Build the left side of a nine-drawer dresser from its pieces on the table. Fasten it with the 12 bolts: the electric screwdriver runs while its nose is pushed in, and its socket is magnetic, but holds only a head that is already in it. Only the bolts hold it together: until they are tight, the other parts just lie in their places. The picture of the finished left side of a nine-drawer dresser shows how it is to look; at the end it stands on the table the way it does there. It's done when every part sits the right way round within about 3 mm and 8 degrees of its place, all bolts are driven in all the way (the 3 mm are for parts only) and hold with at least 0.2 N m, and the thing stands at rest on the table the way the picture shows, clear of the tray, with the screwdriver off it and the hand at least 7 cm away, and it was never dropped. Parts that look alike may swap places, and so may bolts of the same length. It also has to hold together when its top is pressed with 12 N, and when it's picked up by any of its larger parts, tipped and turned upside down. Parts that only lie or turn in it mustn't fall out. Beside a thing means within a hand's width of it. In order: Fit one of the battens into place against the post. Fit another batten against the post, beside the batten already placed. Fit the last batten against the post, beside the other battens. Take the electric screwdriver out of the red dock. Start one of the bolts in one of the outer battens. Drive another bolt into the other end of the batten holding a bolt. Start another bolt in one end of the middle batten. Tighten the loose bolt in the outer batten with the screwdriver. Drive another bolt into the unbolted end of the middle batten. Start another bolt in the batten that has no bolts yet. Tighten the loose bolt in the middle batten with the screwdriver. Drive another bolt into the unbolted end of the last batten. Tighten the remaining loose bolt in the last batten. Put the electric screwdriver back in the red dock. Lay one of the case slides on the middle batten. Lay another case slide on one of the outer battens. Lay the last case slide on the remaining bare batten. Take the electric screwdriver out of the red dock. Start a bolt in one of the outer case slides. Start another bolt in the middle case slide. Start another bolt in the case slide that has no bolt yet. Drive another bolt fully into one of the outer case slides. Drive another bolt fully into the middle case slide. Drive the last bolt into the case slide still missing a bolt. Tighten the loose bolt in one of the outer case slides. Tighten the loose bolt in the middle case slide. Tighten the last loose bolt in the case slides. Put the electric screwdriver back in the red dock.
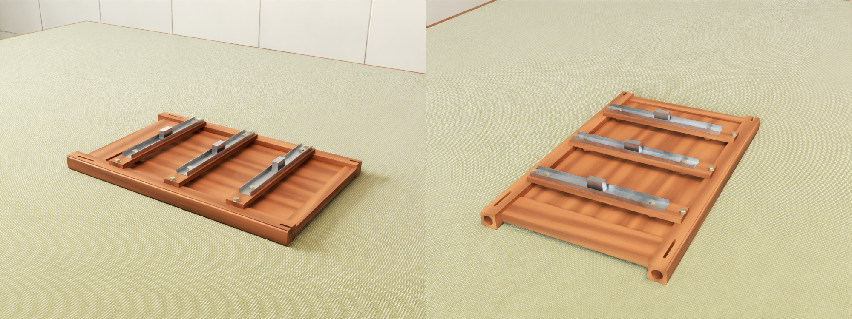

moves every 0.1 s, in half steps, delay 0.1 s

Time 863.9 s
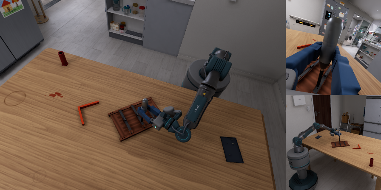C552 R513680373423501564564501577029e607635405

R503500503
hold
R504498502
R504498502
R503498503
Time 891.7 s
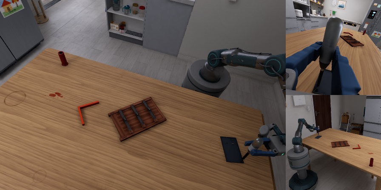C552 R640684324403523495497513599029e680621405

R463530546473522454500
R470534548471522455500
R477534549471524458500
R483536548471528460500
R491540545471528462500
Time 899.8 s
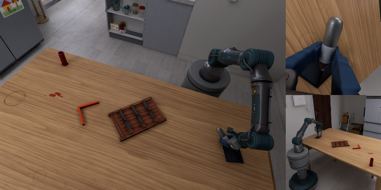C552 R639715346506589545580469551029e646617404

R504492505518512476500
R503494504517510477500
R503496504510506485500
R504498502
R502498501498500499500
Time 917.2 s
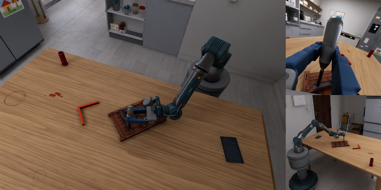C552 R491682359401501490490500599029e601618421

R502498502
R502498500
hold
hold
hold
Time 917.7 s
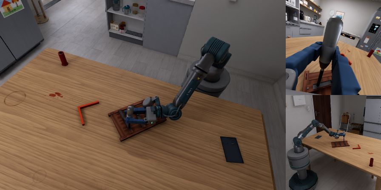C552 R490683359401501490490500600029e601619421

hold
R504498502
hold
hold
hold
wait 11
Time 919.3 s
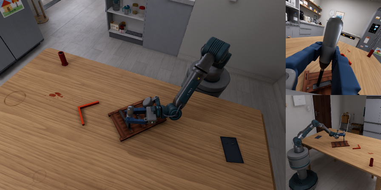C552 R490683359401501490490500600029e601619421

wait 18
R504500500
R504502500
R502504500
R502504500
hold
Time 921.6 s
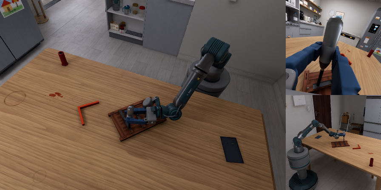C552 R490683359401501490490500600029e601619421

hold
R502502500
hold
hold
R502502502
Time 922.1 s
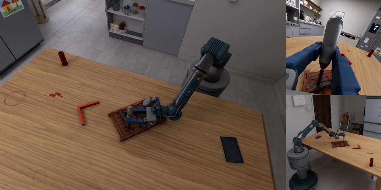C552 R490683359401501490490500599029e601619421

hold
hold
R504502500
hold
hold
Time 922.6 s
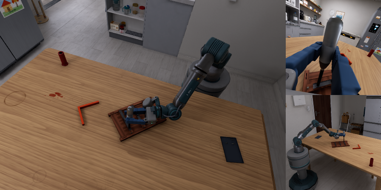C552 R490683359401501490490500599029e601619421

hold
R502498500
hold
hold
hold
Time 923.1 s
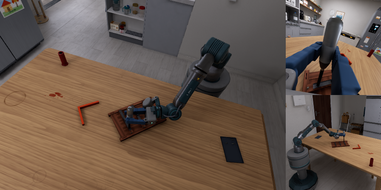C552 R490683359401501490490500599029e601619421

hold
hold
hold
hold
hold
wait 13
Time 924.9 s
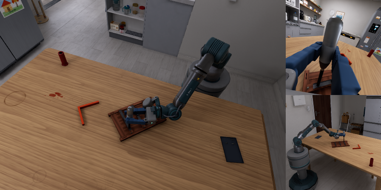C552 R490683359401501490490500599029e601619421

hold
hold
hold
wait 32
R500500502500500498500
R498498500500500496500
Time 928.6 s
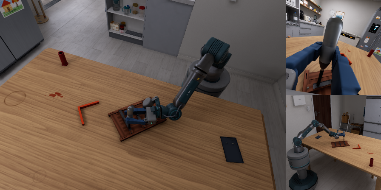C552 R490683359401501490490500599029e601619421

R490500501501500488500
R482502500500500482500
R474506501501500474500
R466510501503500468500
R464512499503500464500
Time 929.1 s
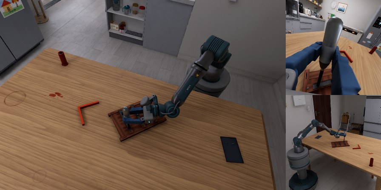C552 R486684359402515490490500600029e600618423

R466512499503498466500
R470512499503498470500
R474510500504500474500
R480498498504500480500
R486484499501498486500
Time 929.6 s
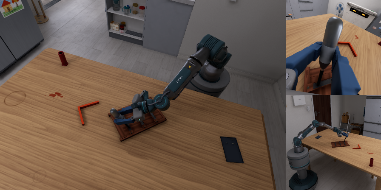C552 R477689358411545492490500600029e595620425

R506474497499498492500
R533472495500502496500
R561476492502504498500
R585484491504504498500
R599492492504504498500
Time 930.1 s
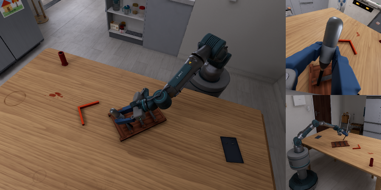C552 R481685356415552493491499600029e598617426

R609494491504504498500
R611494493504504498500
R609494492504504500500
R607494490504504502500
R607492490506504503500
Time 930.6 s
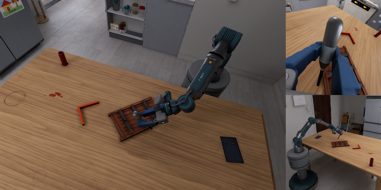C552 R509684354415552497493495600029e613606426

R609488492506504505500
R609488492503504506500
R609488490501504506500
R610490488503502508500
R610488488503502510500
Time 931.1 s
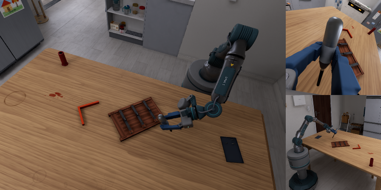C552 R538682351412548501497491600029e628601425

R608486488501502510500
R607484491501502510500
R609484493501500512500
R609486493499500512500
R610488490499500512500
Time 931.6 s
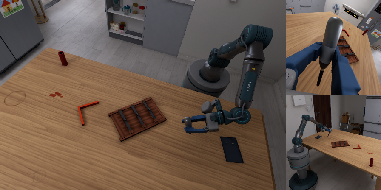C552 R567679348408539502498489599029e642599423

R610488490498500514500
R610488492498498516500
R609488494496498516500
R610488493496498516500
R608488493494496515500
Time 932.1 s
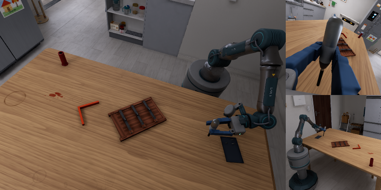C552 R597676345404527500497491600029e656600420

R608488493494496515500
R609490498494496515500
R611492500492494517500
R609494502492494517500
R601498501492494515500
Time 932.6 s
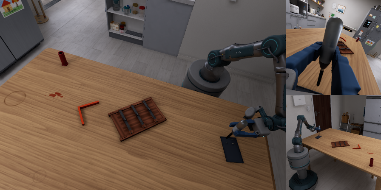C552 R627674344401513494494495600029e672605417

R580508502492496513500
R558520503495496509500
R532530502497498506500
R512536501
R502532502498500500500
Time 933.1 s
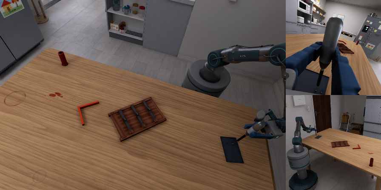C552 R646679344401502490490499600029e684612414

R500522504
R500508504
hold
R498498502
hold
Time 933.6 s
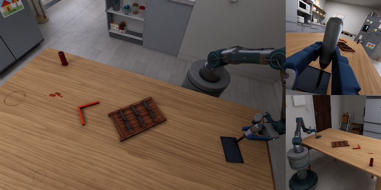C552 R647684344401502490490500600029e685615412

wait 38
R498500502
R498506502
R498510502
R498510504
R498506504
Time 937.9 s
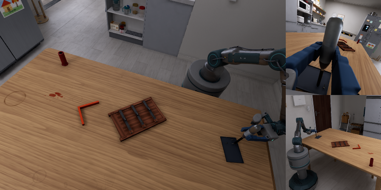C552 R647686344401502490490500600029e685616411

hold
R498500500500498500500
R498500496500492500500
R495498487500482500500
R493498477498470500500
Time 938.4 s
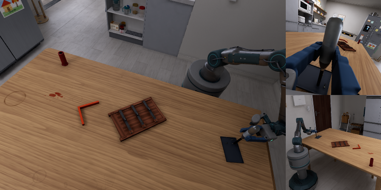C552 R646688343401502488488500599029e685617410

R493498470498460500500
R495498468500456500500
R496498467500456500500
R495498465500456500500
R495498466501454498500
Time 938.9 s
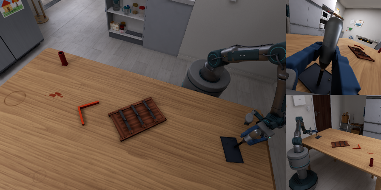C552 R645688335411501454454500589029e682610415

R497498467501456498500
R493498472500466500500
R489498477500478500500
R484498482500488500500
R481498485
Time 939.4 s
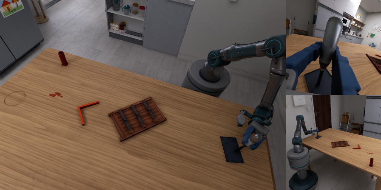C552 R643688326432502427427500568029e674604418

R479498486
R479498486
R479498486
R478498488
R481498488
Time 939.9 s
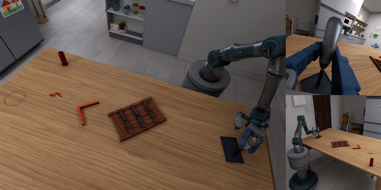C552 R639688321433502426426500567029e670605417

R481498488
R479498489
R481498491
R485498492
R488498492
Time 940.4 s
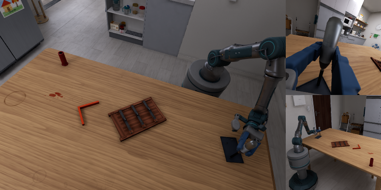C552 R634688318433502426426500567029e667606415

R489498494
R487498495
R490498498
R493496498
hold
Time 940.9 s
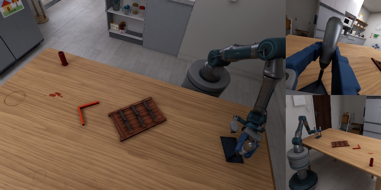C552 R631688315433502426426500567029e666606414

R497494500
R499490501
R497482503
R494468508496504498500
R491458514493510493500
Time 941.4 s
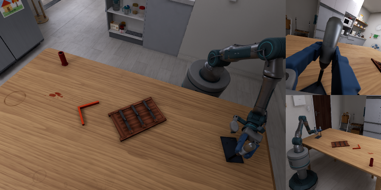C552 R630687315433502426426500567029e665606415

R484460526485522484500
R477468539477532478500
R478476546474538474500
R479482550473540472500
R481490553472542474500
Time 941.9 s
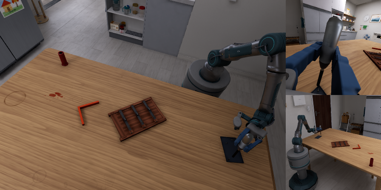C552 R626679322419503442443521580029e667602419

R487500553473542473500
R495514552473542473500
R500522553471542475500
R505528551471544475500
R509528546472544475500
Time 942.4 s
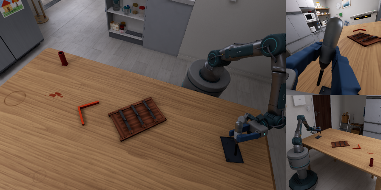C552 R624681336405514474485552584029e670603418

R516530544472544475500
R522530541473544475500
R528530536472544476500
R533530532473544476500
R537526528475546477500
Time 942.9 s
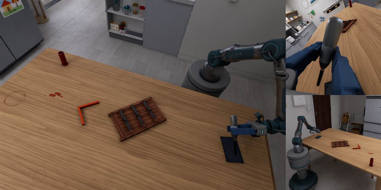C552 R629690347406534507530570564029e672607414

R540524523477546477500
R544522519479546476500
R547520514478548476500
R548516508480548475500
R549512504483548474500
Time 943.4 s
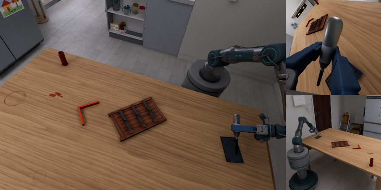C552 R640697352425557534566570528029e671611410

R549508498483548474500
R549504494485550474500
R548500489489550472500
R545496485490548471500
R541496479491548469500
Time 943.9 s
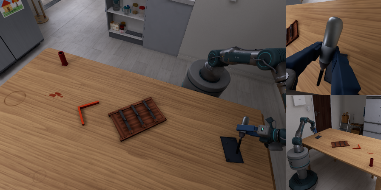C552 R654699351461577551583553484029e666615406

R539498474494548467500
R534504471496546465500
R529510471496544467500
R520518475498538471500
R513522479497530478500
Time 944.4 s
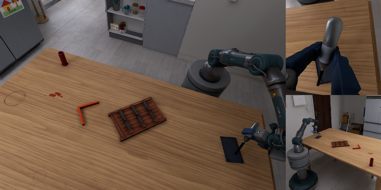C552 R664700343508584553580527446029e657621401

R505526486497518487500
R499520496
R497512500
R499502501500500500500
hold
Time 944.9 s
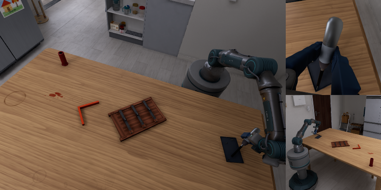C552 R666707340524583550574517435029e652624398

hold
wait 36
R494498500
R490500495
R490504495
R492508497
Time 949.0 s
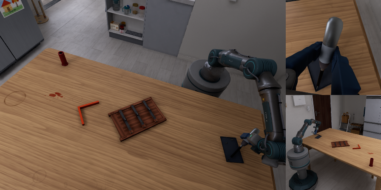C552 R665707339524583550574518435029e652625398

R494508500
R497504500
R497500500
R494498497
R493496498
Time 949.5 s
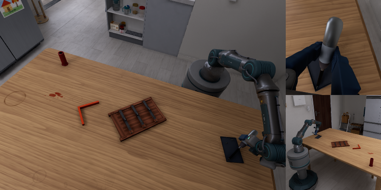C552 R664710338524583550574518435029e651627397

R493496498
hold
R497498500
R501504501497500506500
R504512502492502510500
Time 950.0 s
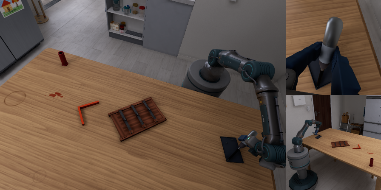C552 R663710337524583550574518435029e651628396

R506516503488502511500
R503518503488502511500
R503516503488502511500
R503514503488502511500
R503508500484506501500
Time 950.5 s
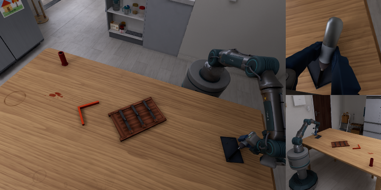C552 R665714337516590541570519431029e654622400

R502500496479510490500
R501494496477512483500
R501494496477512481500
R503494494475512480500
R502492494476512479500
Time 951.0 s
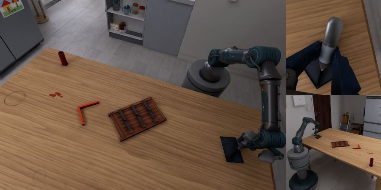C552 R666716336526594523565500424029e651613407

R502490497476512479500
R501492496477512480500
R502492497477512481500
R502490497477512480500
R501490498478512479500
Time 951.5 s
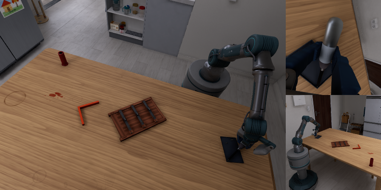C552 R667715334544590497553471420029e647604415

R501490498477512480500
R501490498477512479500
R499490497477510479500
R499490497477510478500
R498490499478510480500
